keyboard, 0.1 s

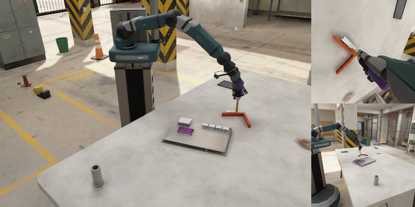R 462 668 1278, 32 50 -81, 50 63 59, 0, tips 73 90 79, 22 55 87, 5 44 73. Base. Camera 815, -2 48 88, 100 4 0

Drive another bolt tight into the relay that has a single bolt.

-
